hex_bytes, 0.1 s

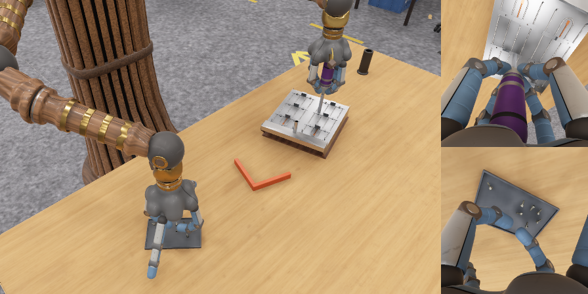R -117 836 593, -1 100 0, 96 1 -28, 13, tips 0 -16 163, 146 0 158, 0 16 163, -146 0 158. L 343 700 1057, 4 100 -3, -82 1 -57, 19, tips 0 20 177, 21 0 177, 0 -19 177, -17 0 177. Base. Camera 1630, 0 68 74, 100 0 0

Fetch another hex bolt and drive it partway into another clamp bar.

800800800800800800EEF800800800800800800800800800800800800800800800800800800F9F8008008007F37FF800800800800800800800800800800
